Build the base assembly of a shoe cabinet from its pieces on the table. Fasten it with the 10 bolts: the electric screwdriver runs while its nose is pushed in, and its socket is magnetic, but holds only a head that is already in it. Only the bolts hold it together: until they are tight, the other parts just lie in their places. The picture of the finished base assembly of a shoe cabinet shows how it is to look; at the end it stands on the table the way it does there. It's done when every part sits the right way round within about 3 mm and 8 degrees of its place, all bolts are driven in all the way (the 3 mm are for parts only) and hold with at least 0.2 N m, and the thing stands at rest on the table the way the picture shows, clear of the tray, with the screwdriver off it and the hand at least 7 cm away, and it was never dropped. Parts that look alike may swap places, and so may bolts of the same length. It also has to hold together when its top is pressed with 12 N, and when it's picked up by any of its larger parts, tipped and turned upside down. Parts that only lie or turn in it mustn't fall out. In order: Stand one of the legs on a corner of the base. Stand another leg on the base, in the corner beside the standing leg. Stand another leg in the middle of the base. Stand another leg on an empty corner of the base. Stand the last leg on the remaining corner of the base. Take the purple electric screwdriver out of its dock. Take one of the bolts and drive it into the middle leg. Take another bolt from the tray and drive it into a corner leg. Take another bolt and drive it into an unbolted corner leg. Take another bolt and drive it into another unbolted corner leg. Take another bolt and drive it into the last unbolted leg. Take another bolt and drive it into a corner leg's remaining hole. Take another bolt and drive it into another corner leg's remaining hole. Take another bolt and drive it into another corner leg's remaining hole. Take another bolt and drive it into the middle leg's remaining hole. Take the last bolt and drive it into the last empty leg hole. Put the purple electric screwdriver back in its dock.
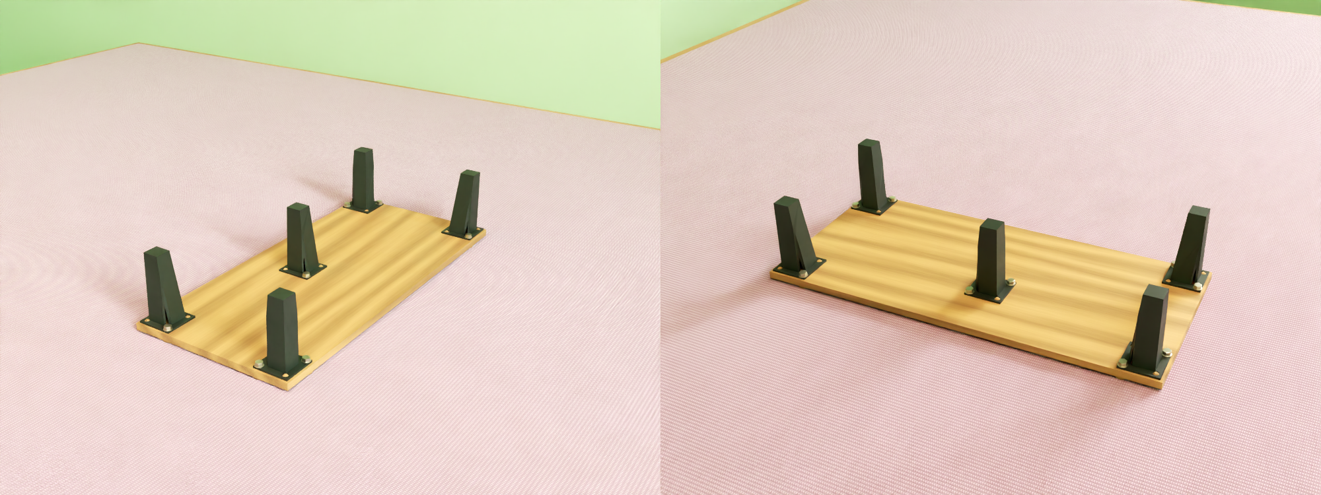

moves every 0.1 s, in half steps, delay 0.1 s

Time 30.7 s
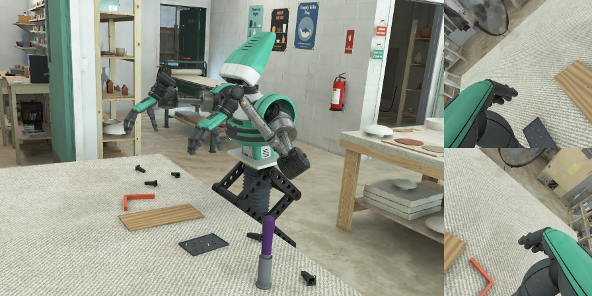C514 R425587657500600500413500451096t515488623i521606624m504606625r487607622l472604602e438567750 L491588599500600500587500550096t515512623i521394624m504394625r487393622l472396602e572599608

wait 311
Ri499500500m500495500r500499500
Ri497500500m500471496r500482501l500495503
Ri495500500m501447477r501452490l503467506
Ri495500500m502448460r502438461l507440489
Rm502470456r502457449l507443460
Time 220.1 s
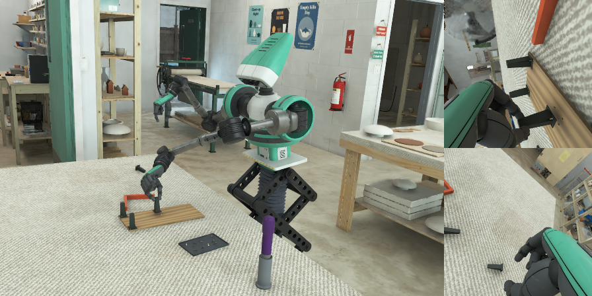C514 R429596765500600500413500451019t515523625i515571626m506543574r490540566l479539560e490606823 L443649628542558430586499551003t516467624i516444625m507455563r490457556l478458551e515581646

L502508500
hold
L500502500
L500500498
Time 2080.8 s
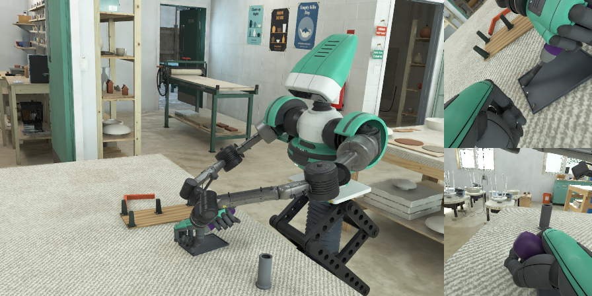C514 R521654583566575500535469412000t535563603i520535571m505536568r491533563l478532559e515618677 L486658546501600499561499421000t521456581i517452624m506456574r490460566l478461560e578589529

hold
hold
hold
hold
hold
hold
hold
Rl500510489
hold
hold
hold
hold
Ri502510484
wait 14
Rl500511490
hold
hold
hold
hold
hold
hold
hold
hold
Ri501510483
Rl500510489
hold
hold
hold
hold
hold
hold
hold
hold
Ri502510484
hold
R498500504508496504500
R494504510518488511500
R494504510518486511500
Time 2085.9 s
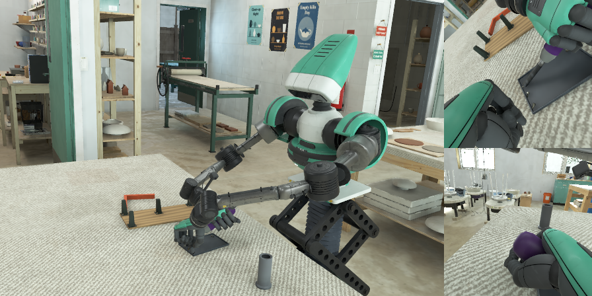C514 R521655584564576504538473411000t535563603i520535571m505536568r491533563l478532560e513616676 L486658546501600499561499421000t521456581i517452624m506457574r490460566l478461560e578589529

hold
R500498496496502496500
R504498490482512489500
R506496486473518485500e517522523
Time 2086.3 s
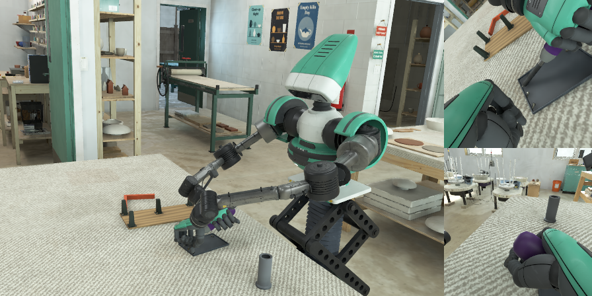C514 R521655585562578510542479412000t535563603i520535571m505536568r491533563l478532560e513615675 L486658546501600499561499421000t521456581i517452624m506457574r490460566l478461560e578589529

R506494486471520483500
R504494490478514487500l499510489
R502496496
R500498502506496502500
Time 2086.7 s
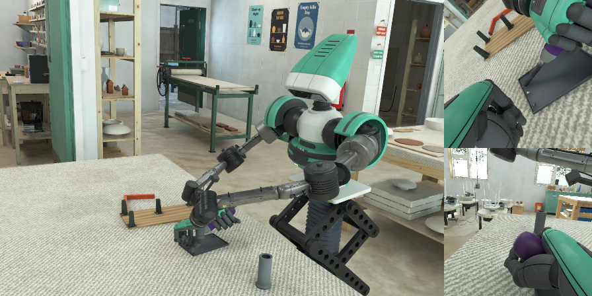C514 R522654581569571487527458413000t535563603i520535571m505536568r491533563l478532560e517621680 L486658546501600499561499421000t521456581i517452624m506457574r490460566l478461560e578588529

R500500508518488509500
R500502510520486509500
R502500508
R512498510500498506500
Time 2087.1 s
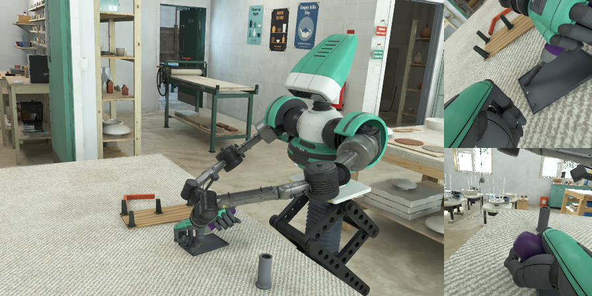C514 R522655583566575498534468412000t535563603i520535571m505536568r491533563l478532559e515618678 L486658546501600499561499421000t521456581i517452624m506457574r490460566l478461560e578588529

R522500513494500512500
R525500515492500514500
R520500513492500514500l500511489
R512498508494500510500
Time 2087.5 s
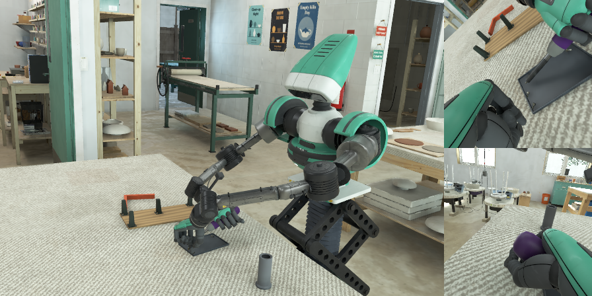C514 R525655585561579497537469413000t535563603i520535571m505536568r491533563l478532559e515618683 L486658546501600499561499421000t521456581i517452624m506457574r490460566l478461560e578588529

R506498502
hold
R500498500r499512493
hold
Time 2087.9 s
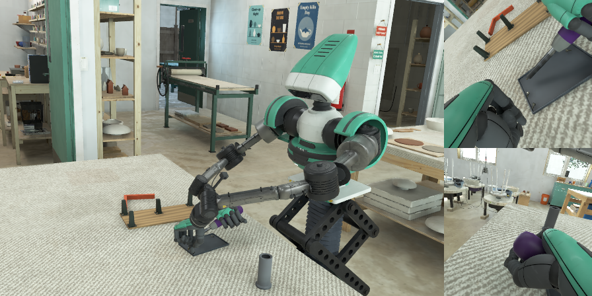C514 R527656586558581496538468413000t535563603i520535571m505536568r491533563l478532560e516619686 L486658546501600499561499421000t521456581i517452624m506457574r490460566l478461560e578588529

hold
hold
hold
hold
hold
Rr498511492
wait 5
Rr499511492
hold
hold
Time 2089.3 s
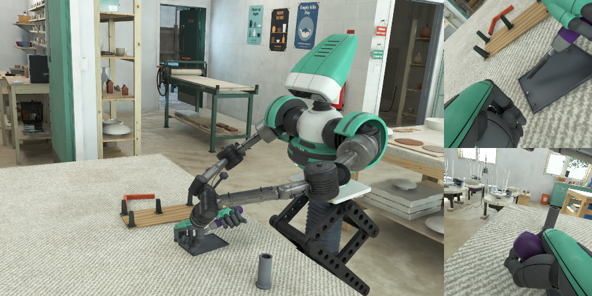C514 R527655586558581496538468413000t535563603i520535571m505536568r491533563l478532560e516619686 L486658546501600499561499421000t521456581i517452624m506457574r490460566l478461560e578588529

hold
hold
hold
hold
Rl500510490
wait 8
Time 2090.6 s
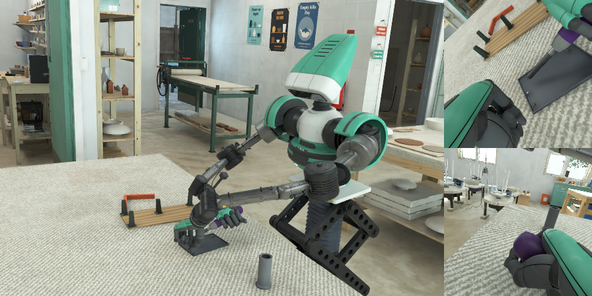C514 R527655586558581496538468413000t535563603i520535571m505536568r491533563l478532560e516619686 L486658546501600499561499421000t521456581i517452624m506456574r490460566l478461560e578588529

Rr499511492
hold
hold
hold
hold
Rl499510489
hold
hold
hold
hold
hold
Rl500510489
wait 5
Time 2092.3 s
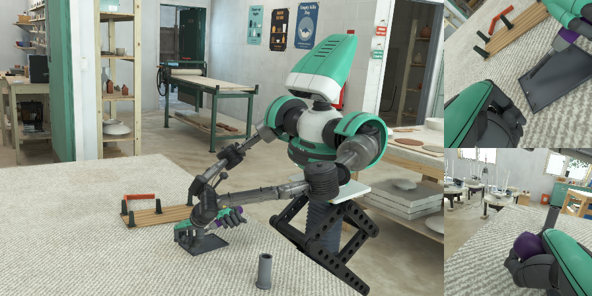C514 R527655586558581496538468413000t535563603i520535571m505536568r491533563l478532560e516619686 L486658546501600499561499421000t521456581i517452624m506457574r490460566l478461560e578588529

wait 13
Rl501511489
hold
hold
Ri502510483
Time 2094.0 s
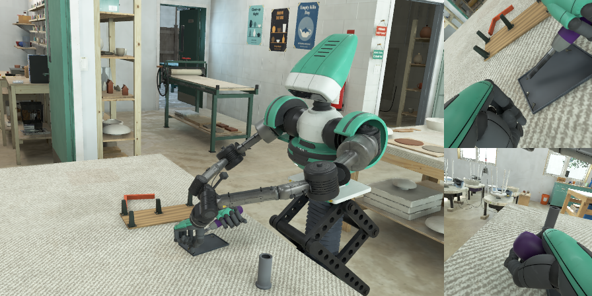C514 R527655586558581496538468413000t535563603i520535571m505536568r491533563l479532560e516619686 L486658546501600499561499421000t521456581i517452624m506457574r490460566l478461560e578588529

hold
Rl499510489
hold
hold
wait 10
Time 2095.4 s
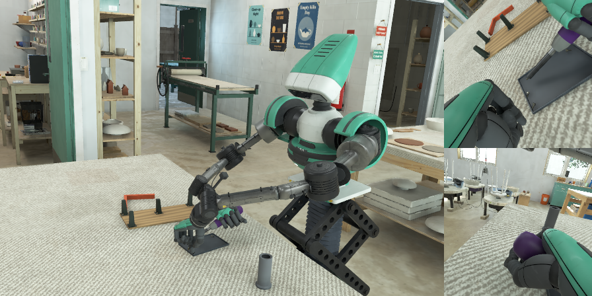C514 R527655586558581496538468413000t535563603i520535571m505536568r491533563l478532560e516619686 L486658546501600499561499421000t521456581i517452624m506457574r490460566l478461560e578588529

Ri502510484
hold
hold
hold
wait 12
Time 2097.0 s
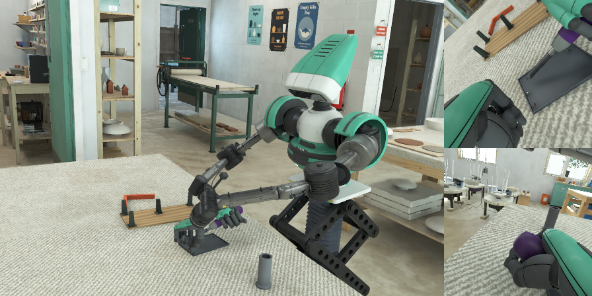C514 R527655586558581496538468413000t535563603i520535571m505536568r491533563l478532560e516619686 L486658546501600499561499421000t521456581i517452624m506457574r490460566l478461560e578588529

hold
hold
hold
hold
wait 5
